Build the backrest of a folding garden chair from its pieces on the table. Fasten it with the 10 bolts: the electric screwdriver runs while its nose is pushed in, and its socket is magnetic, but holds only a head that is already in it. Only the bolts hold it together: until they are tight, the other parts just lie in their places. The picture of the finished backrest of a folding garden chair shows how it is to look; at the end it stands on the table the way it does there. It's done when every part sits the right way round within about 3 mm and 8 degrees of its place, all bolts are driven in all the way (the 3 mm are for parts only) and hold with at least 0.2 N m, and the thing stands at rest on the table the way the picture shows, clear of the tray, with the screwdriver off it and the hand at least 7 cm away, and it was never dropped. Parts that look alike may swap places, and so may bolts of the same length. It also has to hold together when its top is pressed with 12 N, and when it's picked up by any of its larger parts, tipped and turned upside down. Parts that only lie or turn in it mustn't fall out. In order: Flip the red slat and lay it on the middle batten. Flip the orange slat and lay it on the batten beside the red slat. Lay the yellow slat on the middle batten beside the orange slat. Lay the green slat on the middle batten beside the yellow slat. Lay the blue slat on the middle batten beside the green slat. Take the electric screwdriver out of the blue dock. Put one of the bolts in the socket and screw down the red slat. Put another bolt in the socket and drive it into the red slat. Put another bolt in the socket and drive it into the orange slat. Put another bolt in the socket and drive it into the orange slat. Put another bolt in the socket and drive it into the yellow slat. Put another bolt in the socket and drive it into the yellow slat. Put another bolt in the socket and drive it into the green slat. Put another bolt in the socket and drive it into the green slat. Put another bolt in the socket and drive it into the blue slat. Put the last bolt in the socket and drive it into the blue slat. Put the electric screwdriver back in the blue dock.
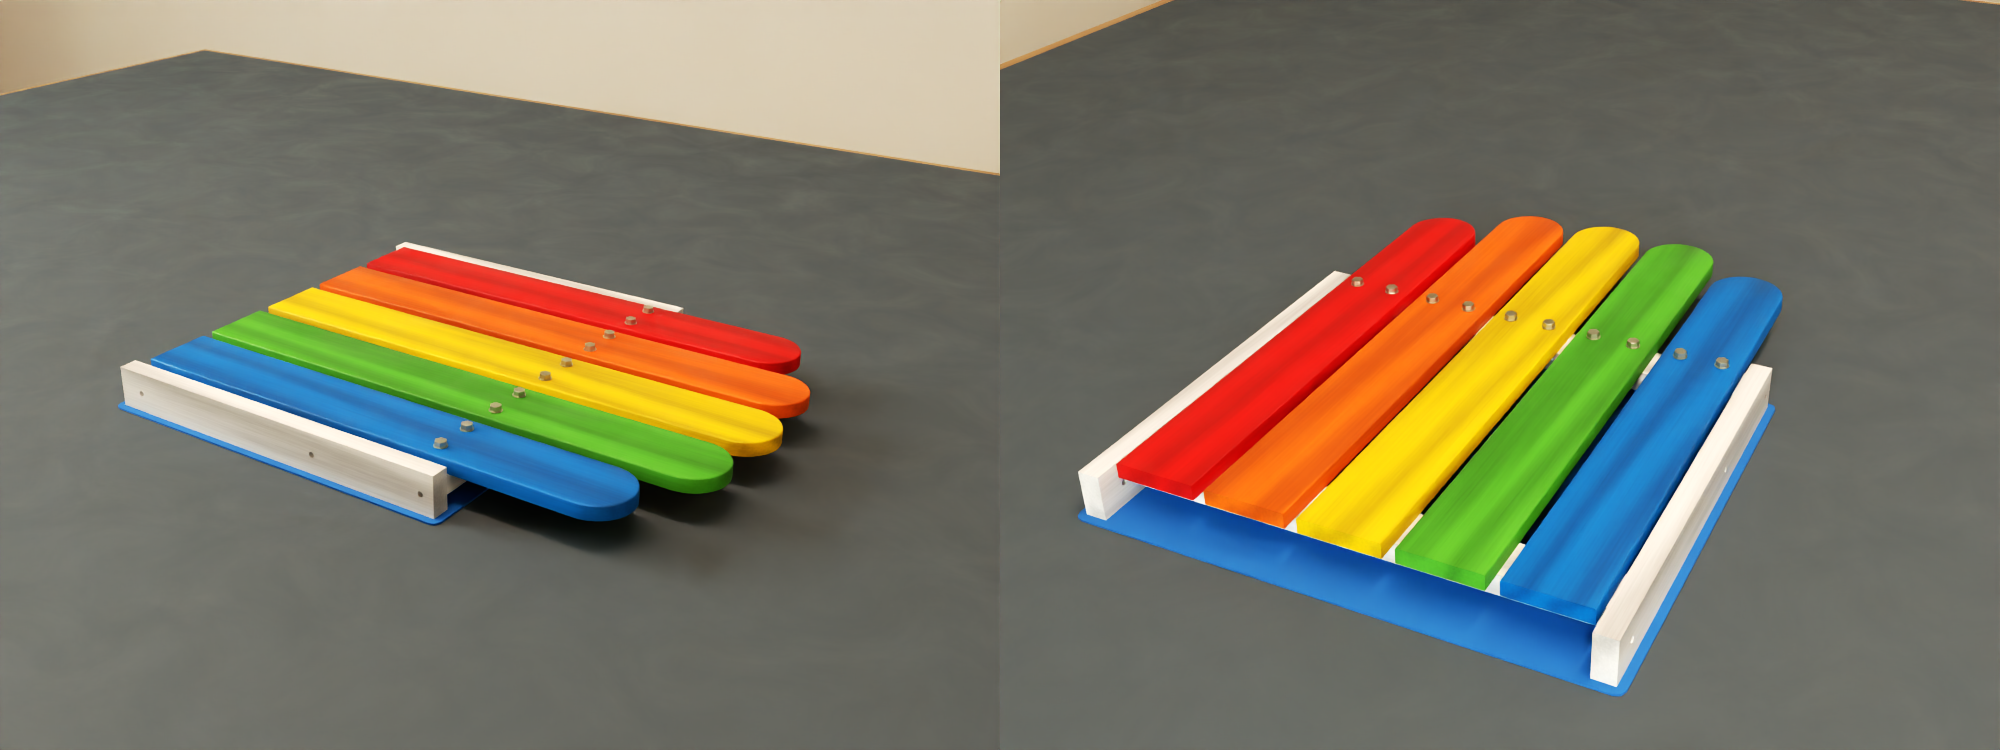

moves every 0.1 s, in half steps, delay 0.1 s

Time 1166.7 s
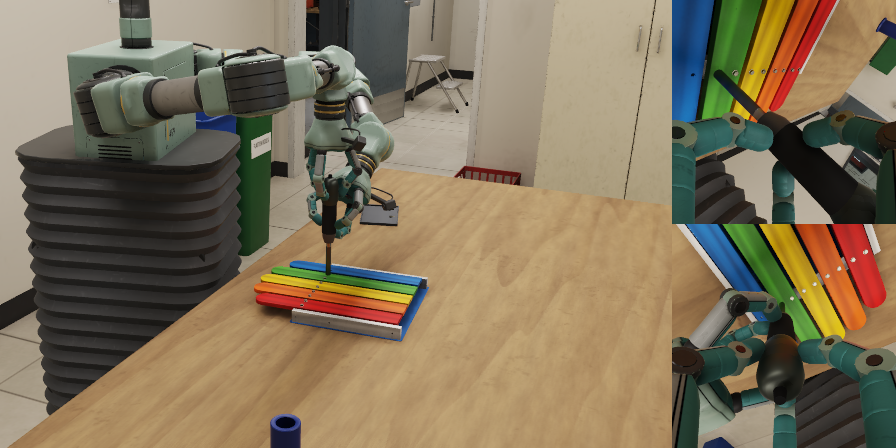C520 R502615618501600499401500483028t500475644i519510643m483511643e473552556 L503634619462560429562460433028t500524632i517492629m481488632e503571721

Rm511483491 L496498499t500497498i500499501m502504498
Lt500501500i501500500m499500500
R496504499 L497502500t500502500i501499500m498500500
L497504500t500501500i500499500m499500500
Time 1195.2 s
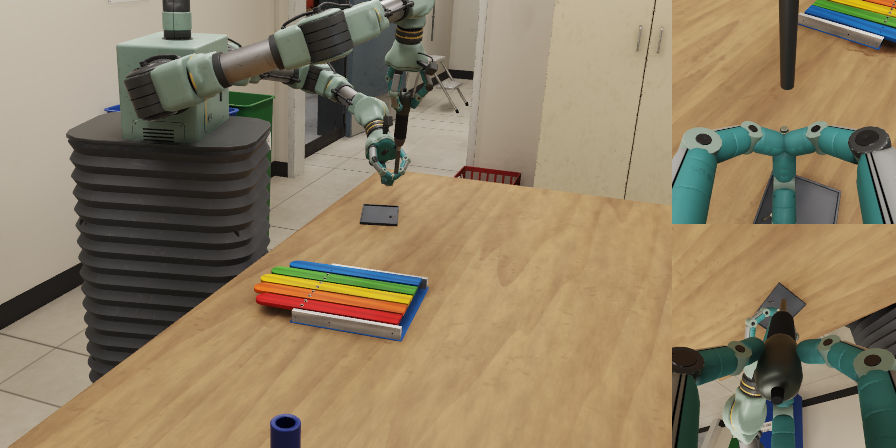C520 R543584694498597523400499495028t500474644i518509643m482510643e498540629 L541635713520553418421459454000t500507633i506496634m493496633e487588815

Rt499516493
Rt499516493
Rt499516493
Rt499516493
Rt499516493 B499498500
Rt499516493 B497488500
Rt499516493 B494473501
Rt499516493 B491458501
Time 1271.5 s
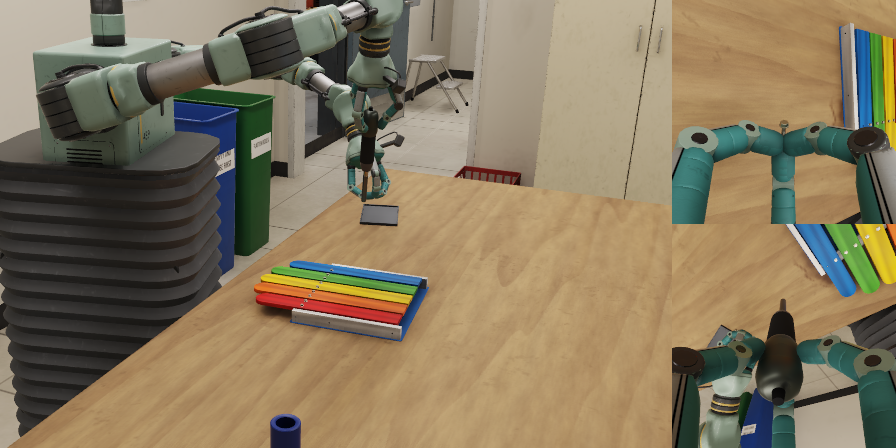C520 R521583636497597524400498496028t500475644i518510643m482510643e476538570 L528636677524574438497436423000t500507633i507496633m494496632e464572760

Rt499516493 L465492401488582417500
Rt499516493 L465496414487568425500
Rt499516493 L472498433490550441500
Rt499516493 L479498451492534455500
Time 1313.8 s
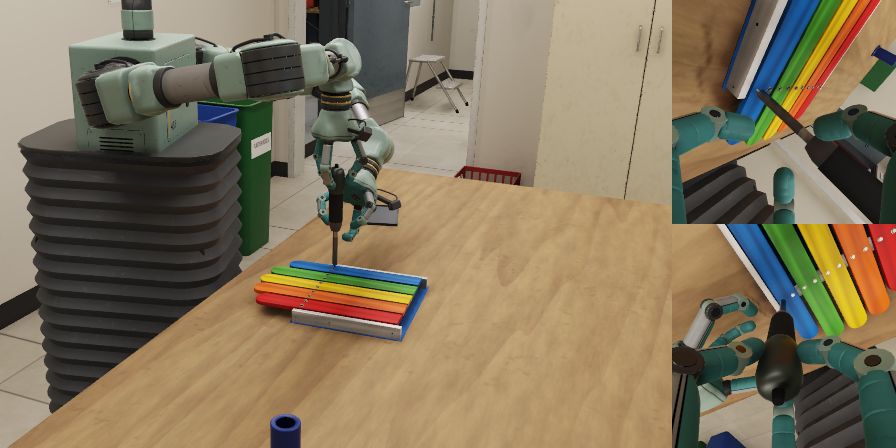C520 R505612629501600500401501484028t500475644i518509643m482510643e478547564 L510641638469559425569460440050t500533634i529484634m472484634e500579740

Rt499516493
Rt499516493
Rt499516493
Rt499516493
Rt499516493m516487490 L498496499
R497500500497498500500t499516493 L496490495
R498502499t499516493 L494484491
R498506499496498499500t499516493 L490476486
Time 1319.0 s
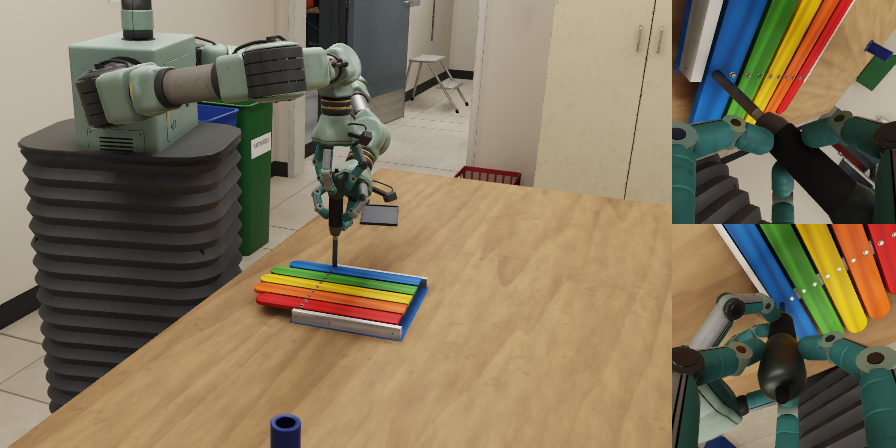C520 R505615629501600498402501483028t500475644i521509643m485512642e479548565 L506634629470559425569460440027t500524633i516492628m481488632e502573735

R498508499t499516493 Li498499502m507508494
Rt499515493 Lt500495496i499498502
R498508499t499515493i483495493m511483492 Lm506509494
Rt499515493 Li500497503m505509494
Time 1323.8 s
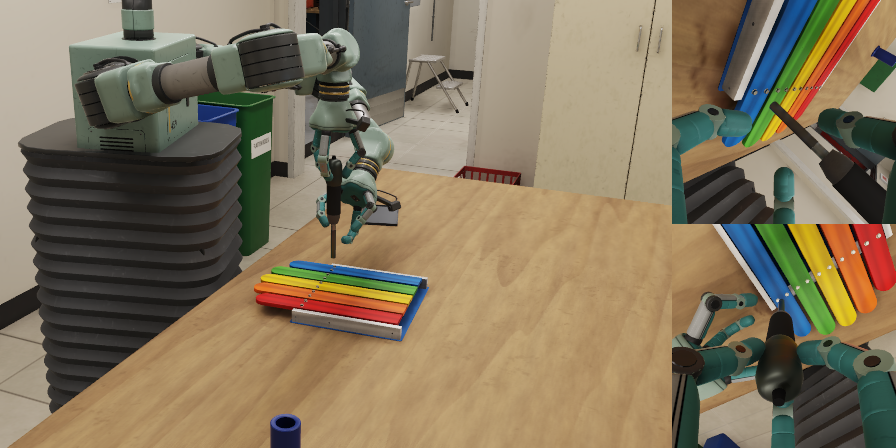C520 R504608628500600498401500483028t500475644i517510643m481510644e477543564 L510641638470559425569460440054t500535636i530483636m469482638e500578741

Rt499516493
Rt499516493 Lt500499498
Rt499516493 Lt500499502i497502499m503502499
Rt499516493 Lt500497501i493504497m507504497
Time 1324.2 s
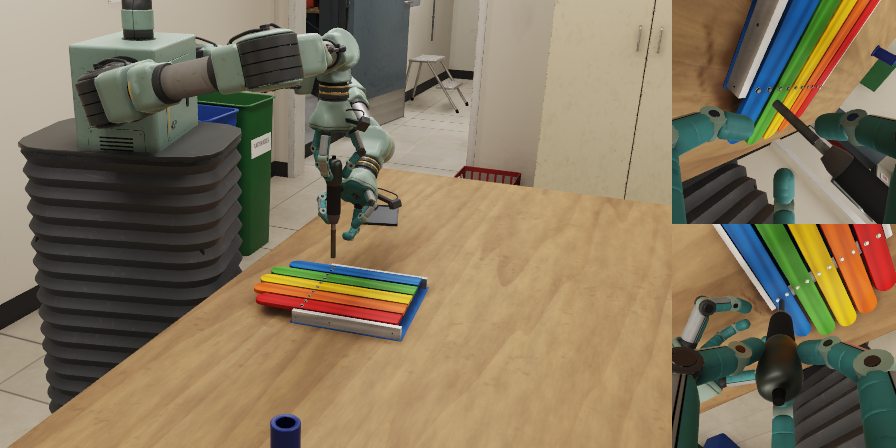C520 R504608628500600498401500483028t500475644i517510643m481510643e477543564 L510641638469559425569460440051t500534635i529483634m471483634e500578741

Rt499516493 Lt500501501i501500500m500499500
Rt499516493i488490493 Lt500500498i502499501m498499501
Rt499516493
Rt499516493
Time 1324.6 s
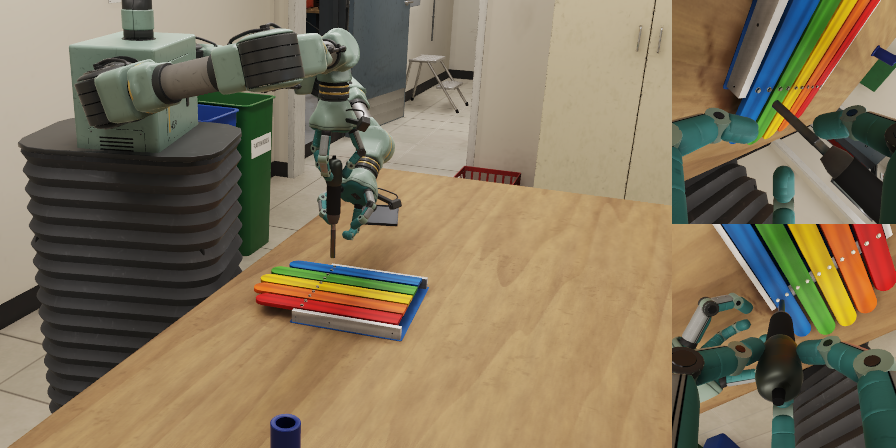C520 R504608628500600498401500483028t500475644i518510643m481510643e477543564 L510641638469559425569460440049t500533635i528484634m473484634e500578741

Rt499516493 Lt500500499
Rt499517493
Rt499517493
Rt499517493
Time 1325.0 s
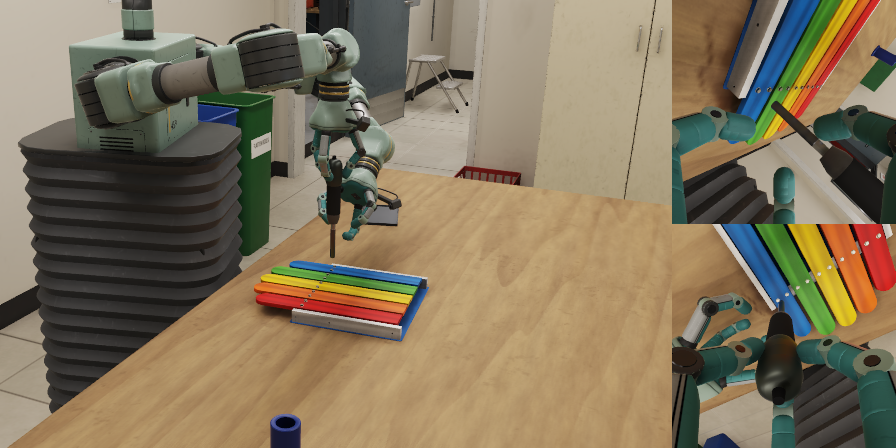C520 R504608628500600498401500483028t500474644i518510643m482510643e477543564 L510641638469559425569460440049t500533634i528484634m472484634e500578741

Rt499517492
Rt499517492
Rt499517492
Rt499517492
Rt499517492
Rt499517492i488490492
Rt499517492
Rt499517492
Rt499517492
Rt499517492
Rt499517492
Rt499517493
Rt499517493
Rt499517492
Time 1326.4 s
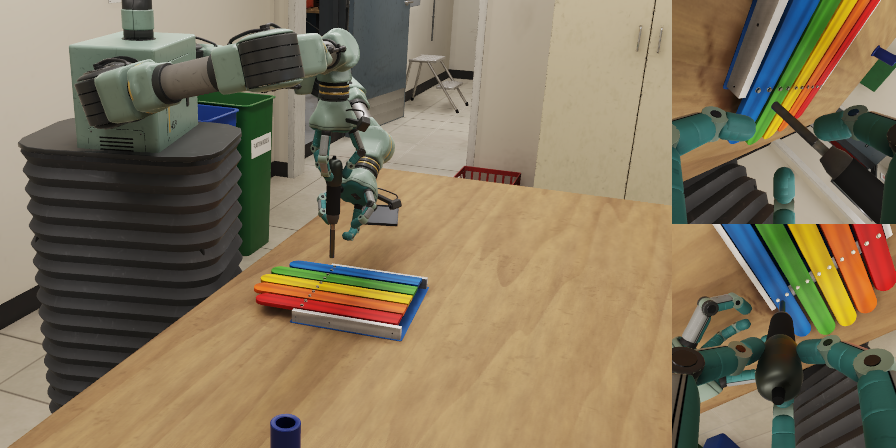C520 R504608628500600498401500483028t500475645i518509643m482510643e477543564 L510641638469559425569460440049t500533634i528484634m472484634e500578741

Rt499517492
Rt499517492
Rt499517492
Rt499517492
Rt499517492
Rt499517492
Rt499517492
Rt499517492
Rt499517492
Rt499517492
Rt499517492
Rt499517493m516489491
Rt499517493
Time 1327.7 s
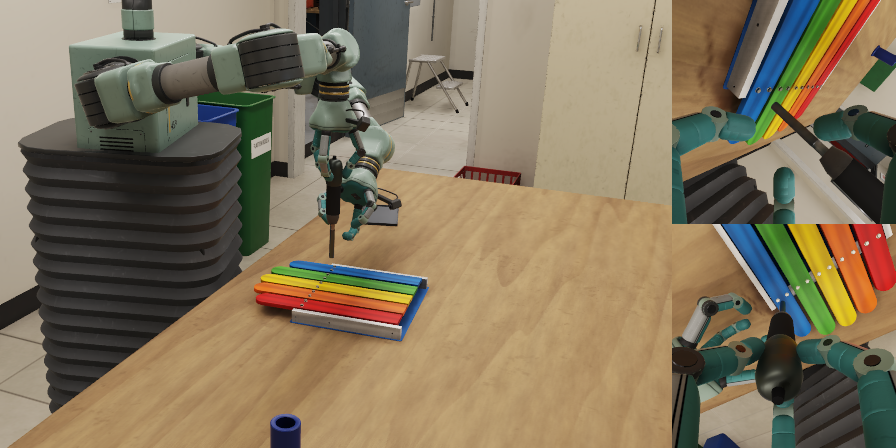C520 R504608628500600498401500483028t500475645i518509643m482510643e477543564 L510641638469559425569460440049t500533634i528484634m472484634e500578741

Rt499517492
Rt499517492
Rt499517492m515488491
Rt499517492
Rt499517492
Rt499517492
Rt499517492
Rt499517492
Rt499517492
Rt499517492
Rt499517492i487491493
Rt499517492
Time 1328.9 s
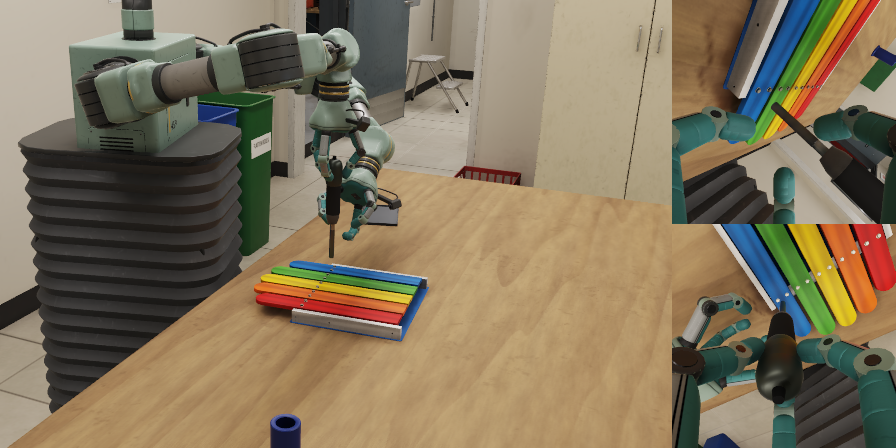C520 R504608628500600498401500483028t500475645i518509643m482510643e477543564 L510641638469559425569460440049t500533634i528484634m472484634e500578741

Rt499517492
Rt499517492i487491492
Rt499517492
Rt499517492m514487491
Rt499517492
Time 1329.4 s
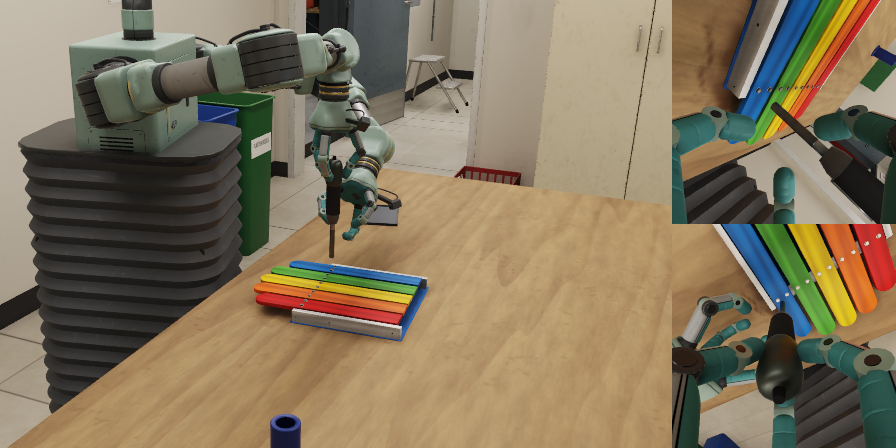C520 R504608628500600498401500483028t500475645i518509643m482510643e477543564 L510641638469559425569460440049t500533634i528484634m472484634e500578741

Rt499517492
Rt499517492
Rt499517492
Rt499517492
Rt499517492
Rt499517492
Rt499517492
Rt499517492
Rt499517492
Rt499517492
Rt499517492
Rt499517492
Rt499517492
Rt499517492
Rt499517492
Rt499517492
Rt499517492
Rt499517492
Rt499517492
Rt499517492
Rt499517492
Rt499517492
Rt499517492
Rt499517492
Rt499517492
Rt499517492
Rt499517492
Rt499517492
Rt499517492
Rt499517492
Rt499517492
Rt499517492
Rt499517492
Rt499517492
Rt499517492 L498496503
Rt499517492 L500494510
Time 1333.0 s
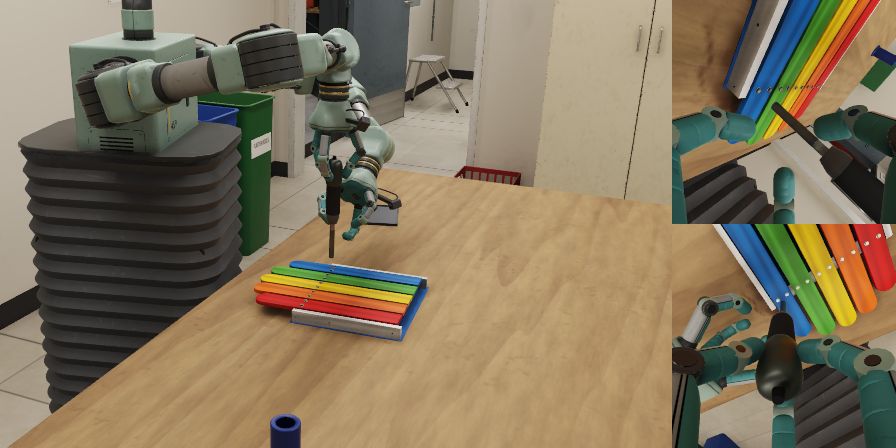C520 R504608628500600498401500483028t500475645i518509643m482510643e477543564 L510641638469559425569460440049t500533634i528484634m472484634e500578741

Rt499517492 L504488522
Rt499517492 L505478541503498500500
Rt499517492 L505466558507498500500
Rt499517492 L500452579514496500500
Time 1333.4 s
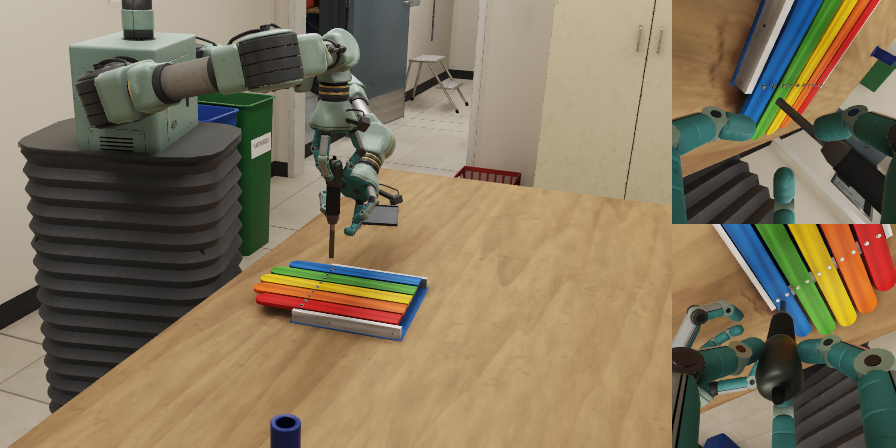C520 R504608628500600498401500483028t500475645i518509643m482510643e477543564 L511638644470560426570461440049t500533634i528484634m472484634e498575746

Rt499517492 L493440593519494501500
Rt499517492 L486432603522492501500
Rt499517492 L479430605526490501500e461404565
Rt499517492 L476430606527490500500
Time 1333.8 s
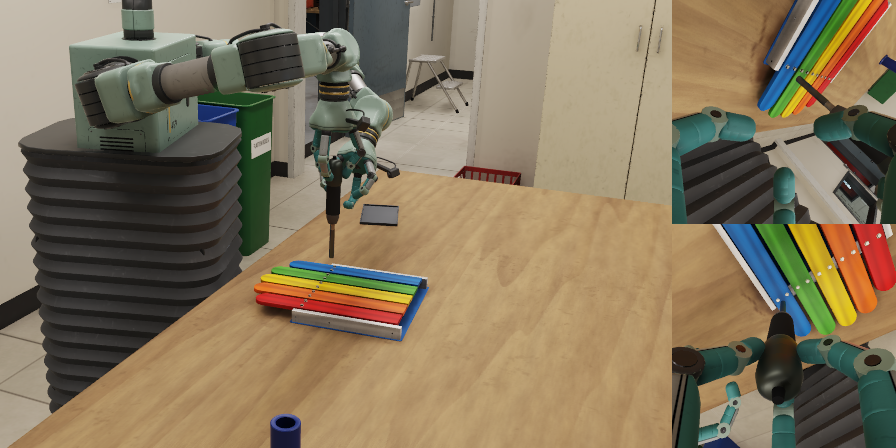C520 R504608628500600498401500483028t500475645i518509643m482510643e477543564 L510628662473569433573469439049t500533634i528484634m472484634e492560759

Rt499517492 L475430605529490501500
Rt499517492 L475434605529490501500
Rt499517492 L476436603529488501500
Rt499517492i487492493 L473438604530488499500e436454555
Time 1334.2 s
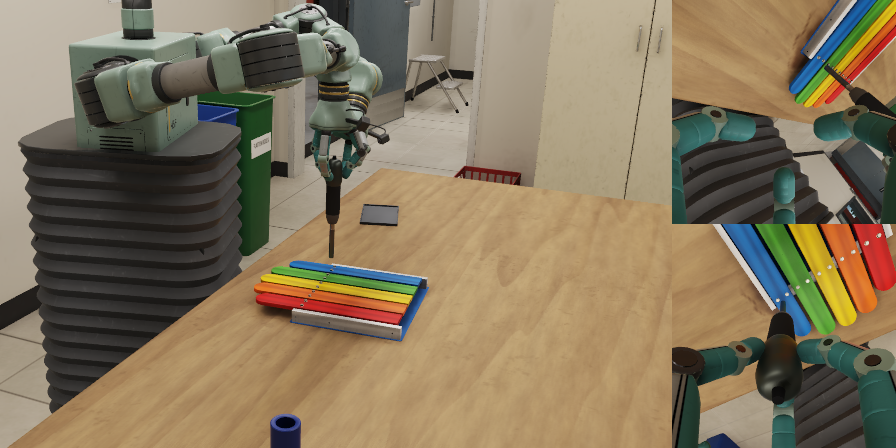C520 R504608628500600498401500483028t500475645i518509643m482510643e477543564 L506616681478580444577479440049t500533634i528484634m472484634e482545770

Rt499517492 L472438605530488499500e434472558
Rt499517492 L477442609531488498500
Rt499517492i487491493 L483442613530486496500e435490554
Rt499517492 L488450617530486496500
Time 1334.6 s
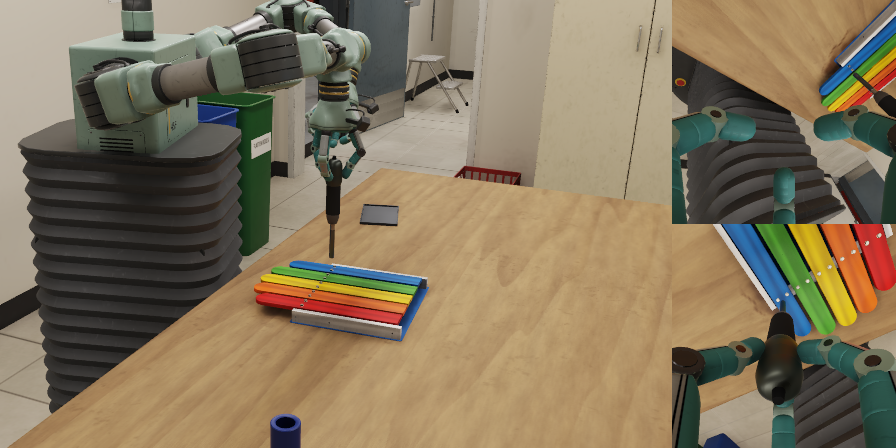C520 R504607628500600498401500483028t500475645i518510643m482510643e477543564 L502606701484589457582488444049t500533634i528484634m472484634e469540781

Rt499517492 L491456619530486496500e442510547
Rt499517492 L493462617531486495500
Rt499517492 L491464616531484495500e450514536
R497496498t499517492 L484466616531484495500
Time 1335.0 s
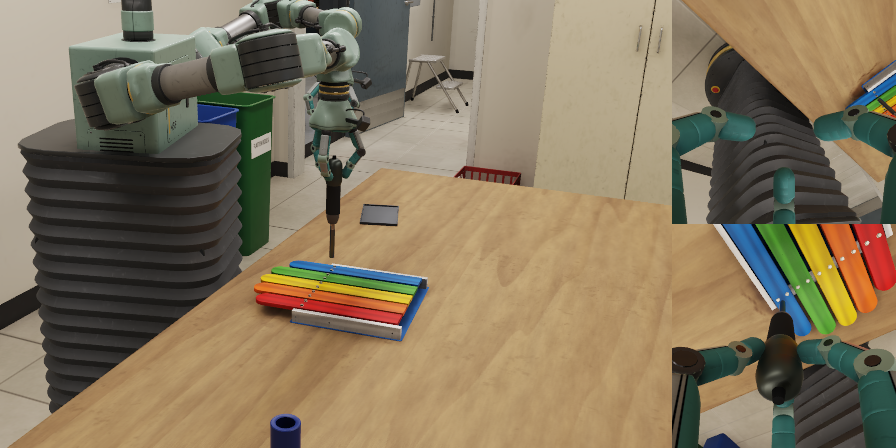C520 R504607628500600498401500483028t500475645i518510643m482510643e477543564 L501600723490595471587494451049t500533634i528484634m472484634e457542790

Rt499517492 L476468616531484495500e447524536
Rt499517492 L468472617530484492500
Rt499517492 L463476614530484492500
Rt499517492 L463480601527484493500e450538528
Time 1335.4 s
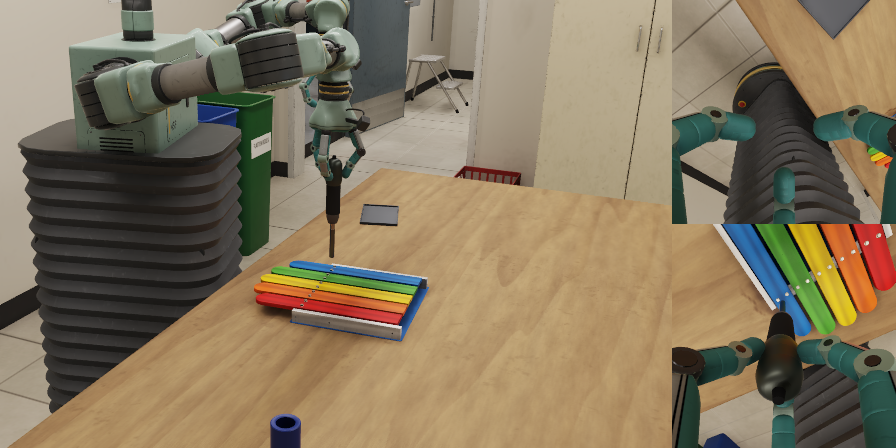C520 R504607628500600498401500483028t500475645i518510643m482510643e477543564 L497595745497599487591498460049t500533634i528484634m472484634e445548797

Rt499517492 L466482582523488495500
Rt499517492 L473486559517490497500
Rt499517492 L481490540511494498500
Rt499517492
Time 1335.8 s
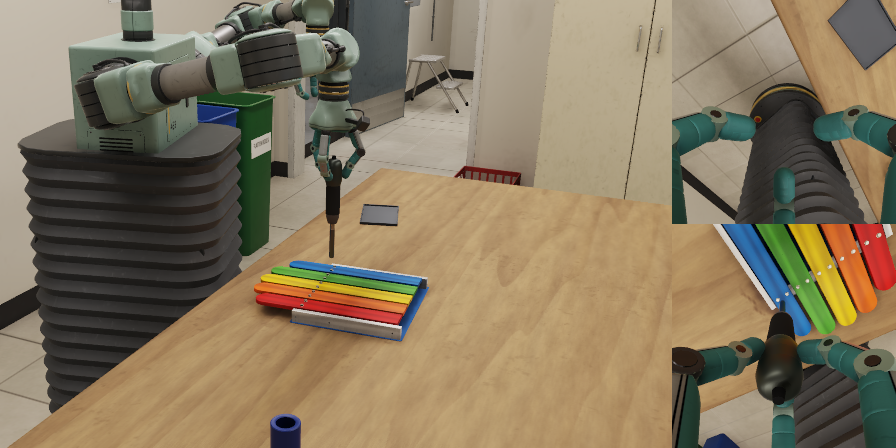C520 R504607628500600498401500483028t500475645i518510643m482510643e477543564 L492593757500600498594499466049t500533634i528484634m472484634e439554801

Rt499517492
Rt499517492 L497496500503500500500
Rt499517492
Rt499517492
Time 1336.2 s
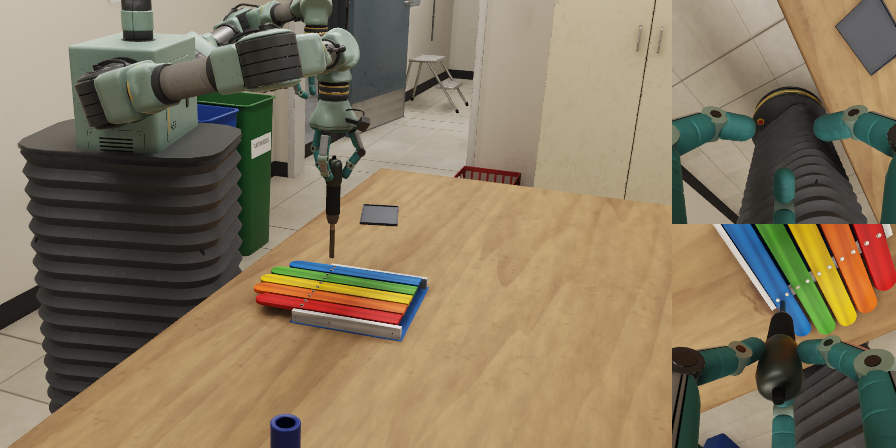C520 R504608628500600498401500483028t500475645i518510643m482510643e477543564 L491593759500600500594500466049t500533634i528484634m472484634e438554801

Rt499517492 L497496498
Rt499517492i487490492
hold
Rt499517492
Rt499517492
Rt499517492 B499494500
Rt499517492 B496481499
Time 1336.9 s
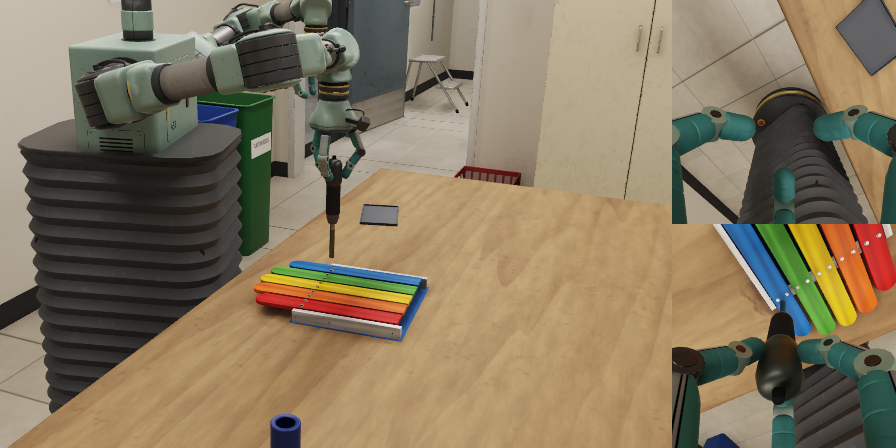C520 R504607628500600498401500483028t500475645i518510643m482510643e477543564 L491593758500600500594500466049t500533634i528484634m472484634e438554800

Rt499517492 B492465499
Rt499517492 B489453499
Rt499517492 B487445499
Rt499517492 B486443498
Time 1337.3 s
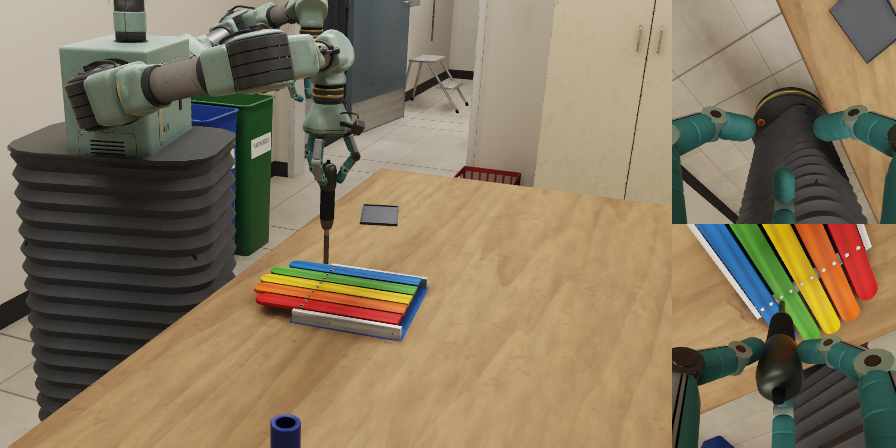C520 R499608613500600498401500483028t500475645i518510643m482510643e470543545 L486593744500600500594500466049t500533634i528484634m472484634e433553783

Rt499517492 B487447498
Rt499517492 B490457499
Rt499517492m514488491 B493470500
Rt499517492 B497486500
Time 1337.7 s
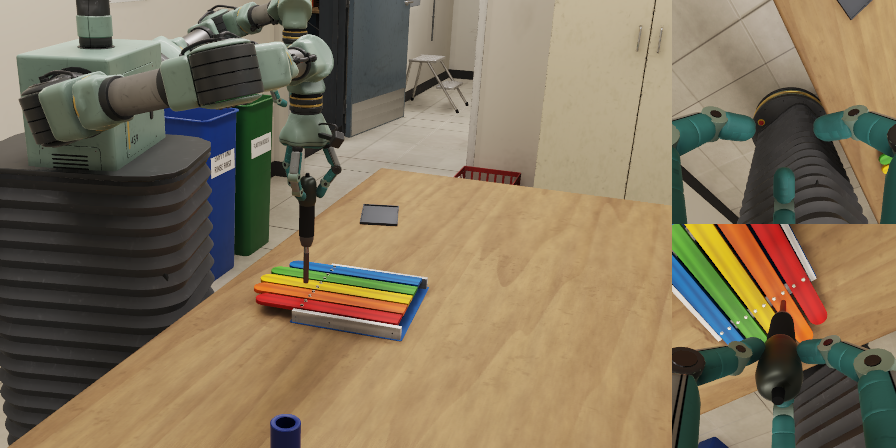C520 R491607592500600499401500484028t500475645i518510643m482510643e464543529 L479592722500600500594500466049t500533634i528484634m472484634e426554765

Rt499517492
Rt499517492
Rt499517492
Rt499517492
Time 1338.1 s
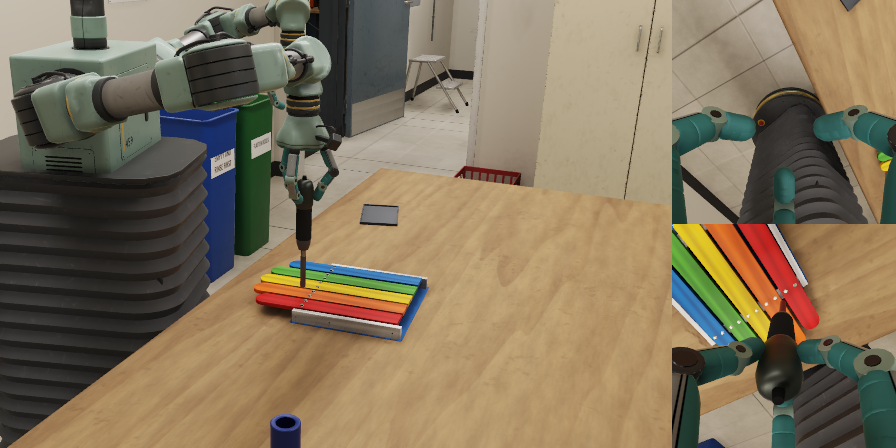C520 R491608592500600498401500484028t500475645i518510643m482510643e463543528 L479594722500600500594500466049t500533634i528484634m472484634e426554764

Rt499517492
Rt499517492
Rt499517492
Rt499517492
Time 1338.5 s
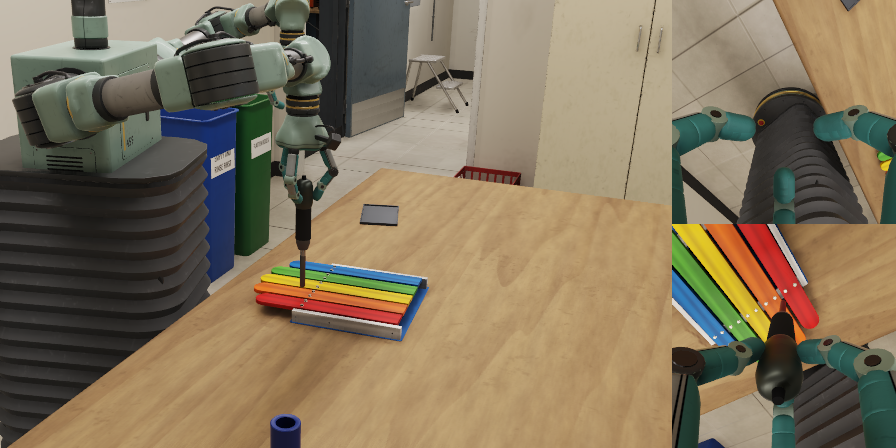C520 R490607591500600498401500484028t500475645i518510643m482510643e463543528 L479593721500600500594500466049t500533634i528484634m472484634e426554764

Rt499517492
Rt499517492
Rt499517492
Rt499517492
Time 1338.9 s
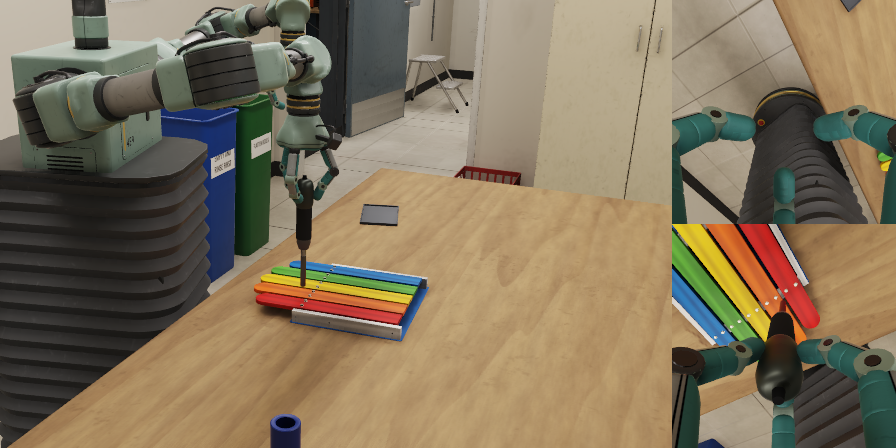C520 R491608592500600498401500484028t500475645i518510643m482510643e463543528 L479593722500600500594500466049t500533634i528484634m472484634e426554765

Rt499517492
Rt499517492
Rt499517492
Rt499517492
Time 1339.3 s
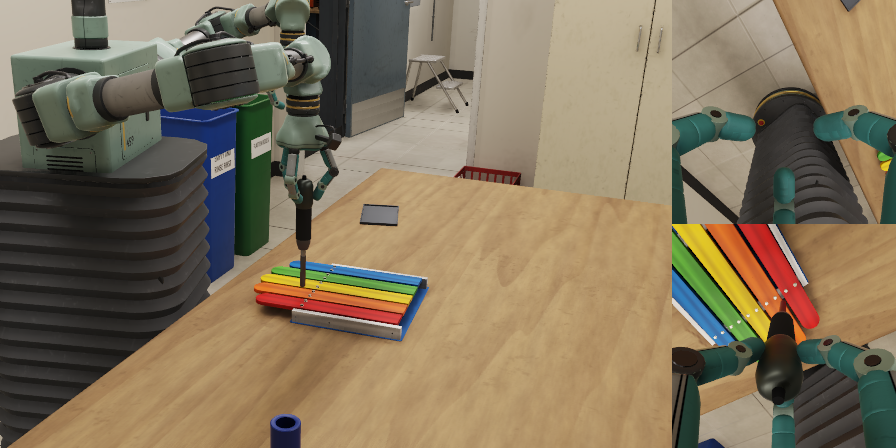C520 R490607592500600498401500484028t500475645i518510643m482510643e463543528 L479593722500600500594500466049t500533634i528484634m472484634e426554765

R499490492t499517492
R497482480500502500500t499517492
R498470462500504500500t499517492
R496458443500506500500t499517492
R497448422501508498500t499517492
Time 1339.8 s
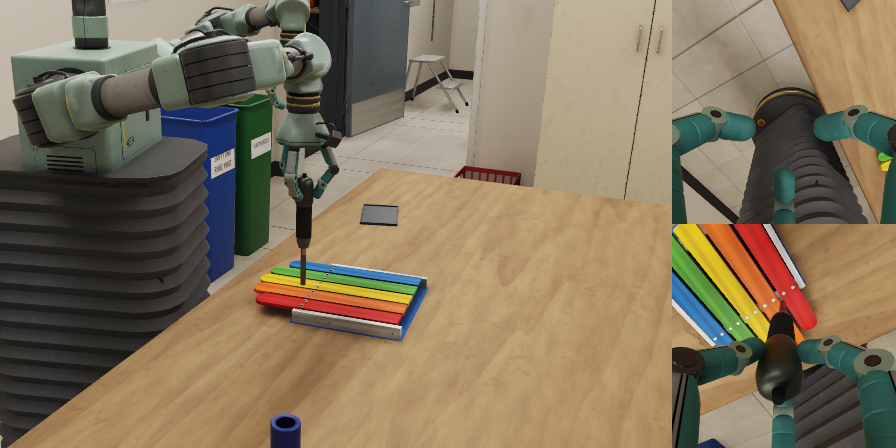C520 R491605588500600498401500485028t500475645i518510643m482510643e460541524 L479593722500600500594500466049t500533634i528484634m472484634e426554765

R496442406501508498500t499517492
R495446393501510498500t499517492
R497454387500510500500t499517492
R497466383500512500500t499517492
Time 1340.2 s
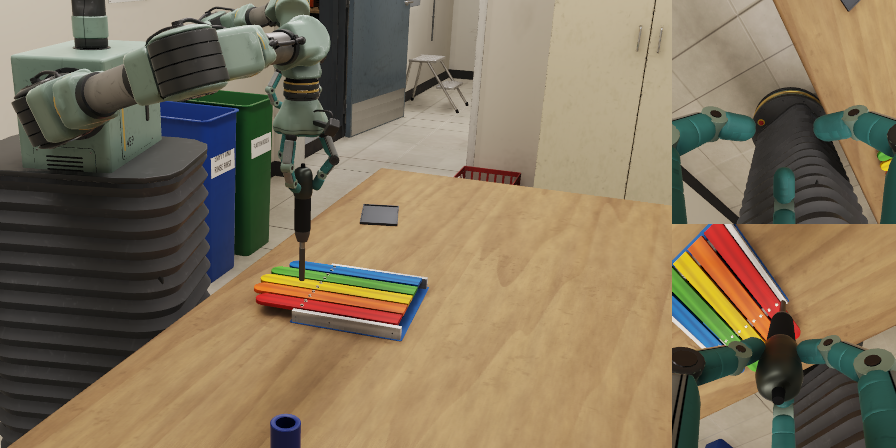C520 R490596571501600499400501490028t500475645i518510643m482510643e449537512 L479593722500600500594500466049t500533634i528484634m472484634e426554765

R497476380500512500500t499517492m515489491
R495482376500512500500t499517492
R494482373500512500500t499517492
R494482373500512500500t499517492i487491493
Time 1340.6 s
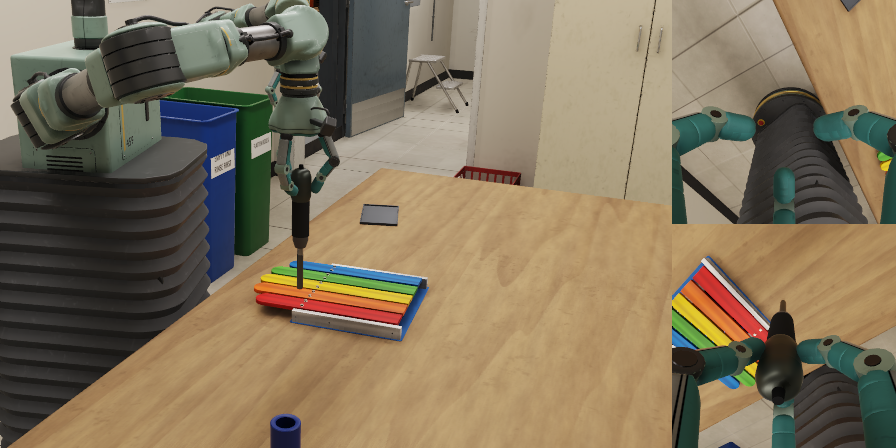C520 R490592550500600499400500498028t500475645i518509643m482510643e437537501 L479593722500600500594500466049t500533634i528484634m472484634e426554765

R496480374500512500500t499517492
R495480376500512500500t499517492
R495480376500512500500t499517492
R495482376498512499500t499517492
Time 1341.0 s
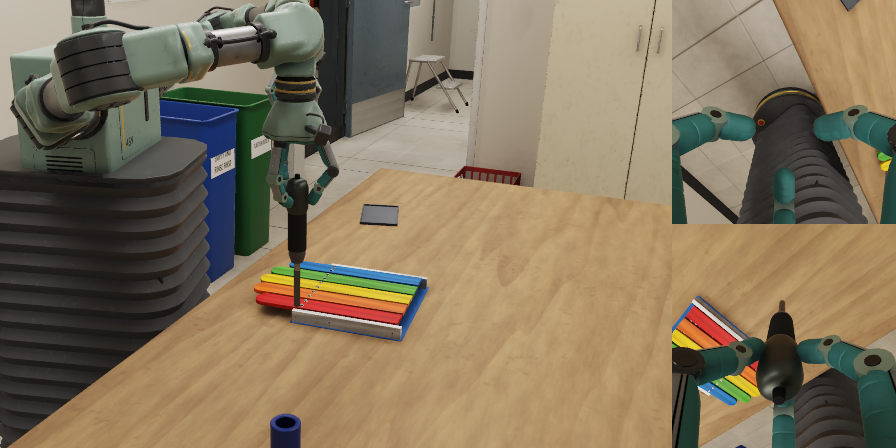C520 R490589527500600500400500505028t500475644i518510643m482510643e426538494 L479593722500600500594500466049t500533634i528484634m472484634e426554765

R495484376498512499500t499517492m514488491
R496488374498512499500t499517492
R496490374500512500500t499517492
R496494374500512500500t499517492
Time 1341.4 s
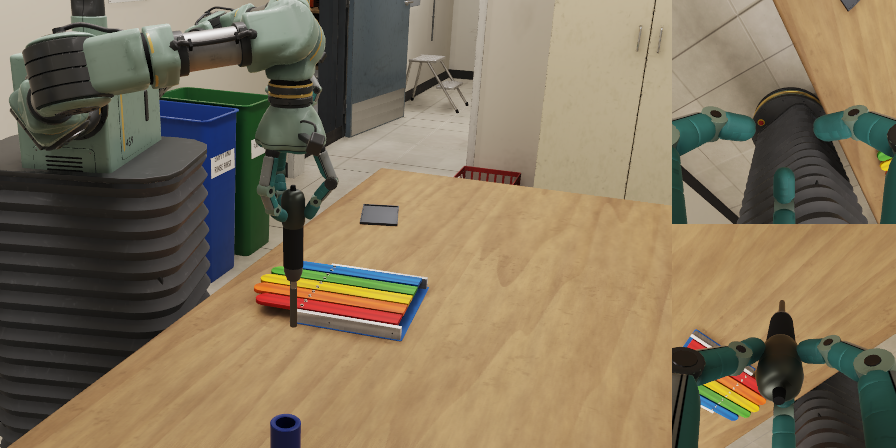C520 R490587505501600500401501513028t500475644i518510643m482510643e420539490 L479593722500600500594500466049t500533634i528484634m472484634e426554765

R497496377500512500500t499517492
R495498379500512500500t499517492
R497500380498512499500t499517492
R497502390498510499500t499517492
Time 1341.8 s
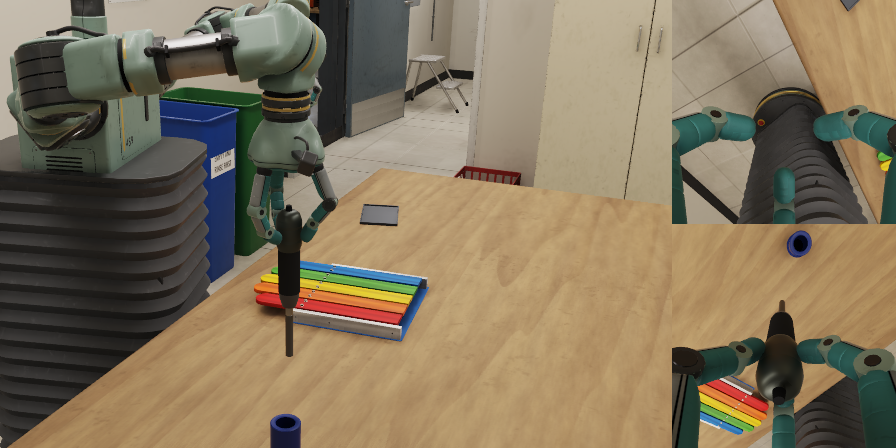C520 R489587482500600502402500520028t500475644i518510643m482510643e420540490 L479593722500600500594500466049t500533634i528484634m472484634e426554765

R498504403498510499500t499517492
R497504424t499517492
R498500444498506499500t499517492
R498498469t499517492
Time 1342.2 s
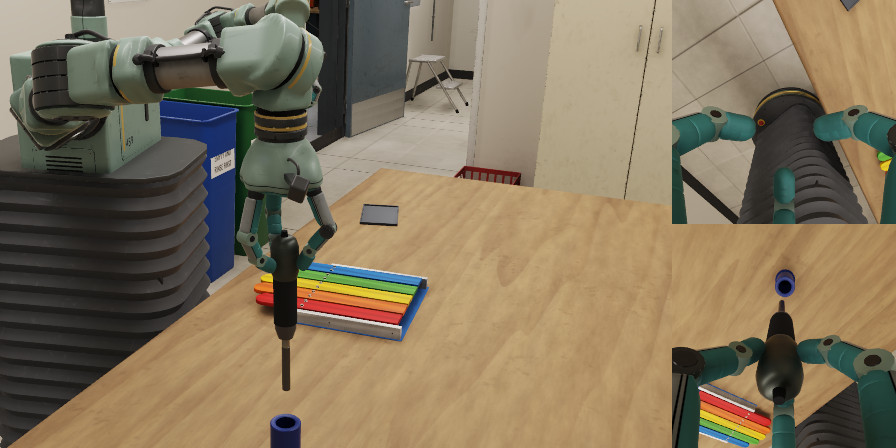C520 R489589465501600502403500525028t500475644i518510643m482510643e425541492 L479593721500600500594500466049t500533634i528484634m472484634e426554765

Rt499517492
Rt499517492
Rt499517492
Rt499517492
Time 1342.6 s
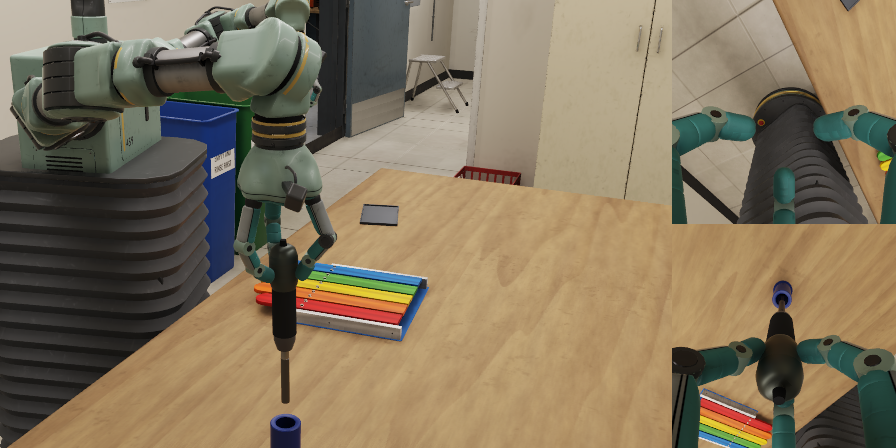C520 R489589462501600501404501527028t500475644i518510643m482510643e426541492 L479593722500600500594500466049t500533634i528484634m472484634e426554765

Rt499517492
Rt499517492
Rt499517492
Rt499517492
Rt499517492
Rt499517492
Rt499516492
Rt499516492
Rt499516492
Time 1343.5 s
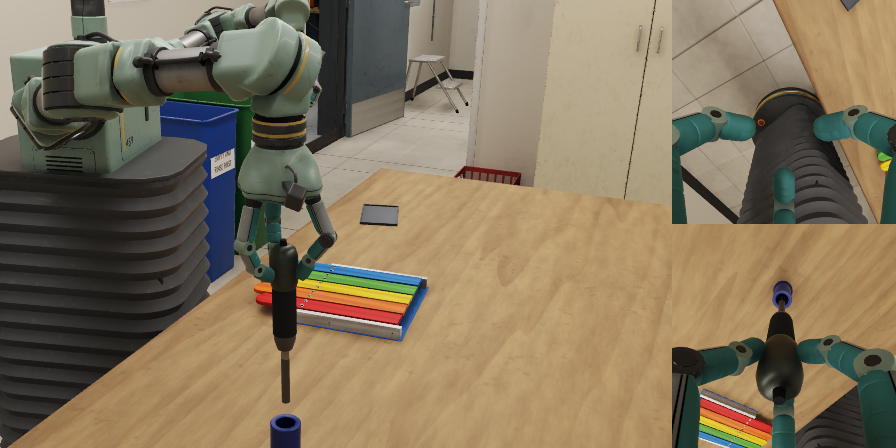C520 R489589462501600501404501527028t500475644i518510643m482510643e426541492 L479593722500600500594500466049t500533634i528484634m472484634e426554765

Rt499516492
Rt499516492
Rt499516492
Rt499516492
hold
Rt499516493
Rt499516493i486491492
Rt499516493
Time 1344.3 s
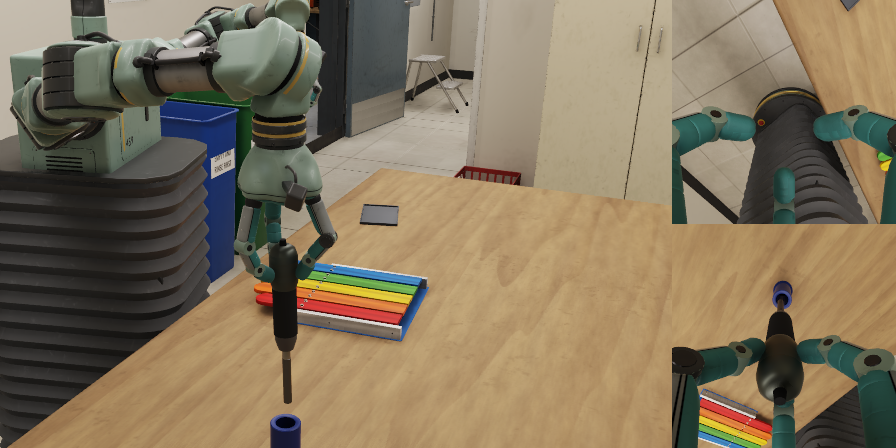C520 R489589462501600501404501527028t500475644i518510643m482510643e426541492 L479593722500600500594500466049t500533634i528484634m472484634e426554765

Rt499516493
Rt499516493
Rt499516493
Rt499516493
Rt499516493
Rt499516493
Rt499516493
Rt499516493
Rt499516493m515488491
Rt499516493
Rt499516493
Rt499516493
R499500502t499516493
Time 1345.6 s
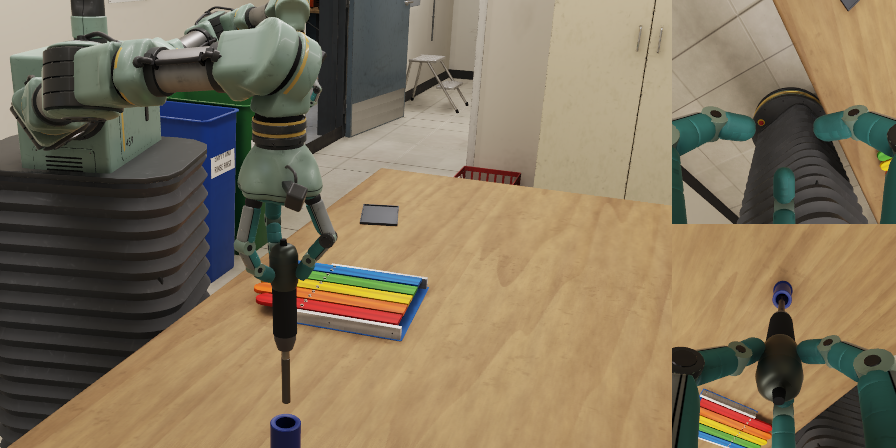C520 R489589462501600501404501527028t500475644i518510643m482510643e426541492 L479593722500600500594500466049t500533634i528484634m472484634e426554765

R499508504t499516493
R499520504500500503500t499516493
R498528506499500504500t499516493
R499530504t499516493
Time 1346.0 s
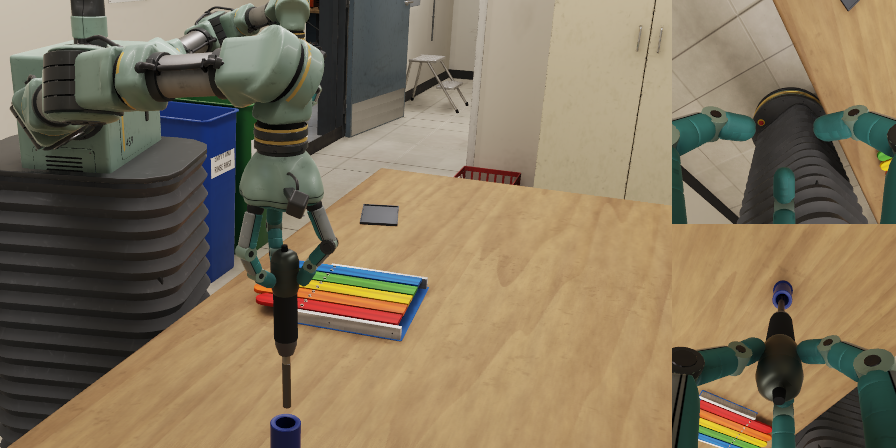C520 R490593463500600501404499527028t500475644i518510643m482510643e426543492 L479593722500600500594500466049t500533634i528484634m472484634e426554765

R499530504t499516493
R498530503t499516493
R497532500t499516493
R497538500t499516493
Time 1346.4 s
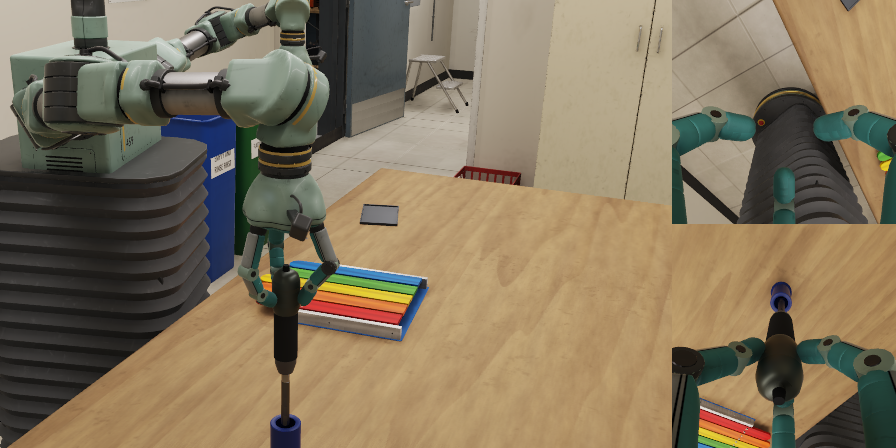C520 R490599463499600501404499527028t500475644i518510643m482510643e426546491 L479593722500600500594500466049t500533634i528484634m472484634e426554765

R497544500t499516493
R496552502t499516493
R498554503t499516493
R498552503t499516493
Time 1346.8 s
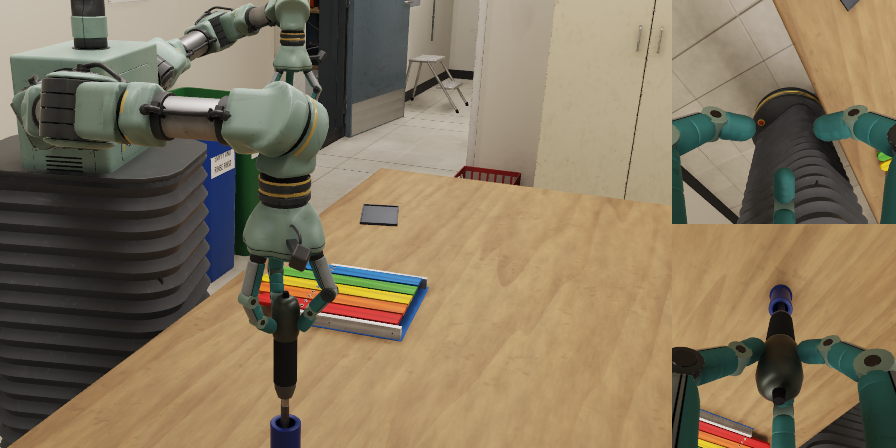C520 R490609463499600501404499527028t500475644i518510643m482510643e425551489 L479593722500600500594500466049t500533634i528484634m472484634e426554765

R496546502t499516493
R494534501t499516493
R494524501t499516493
R496514502t499516493
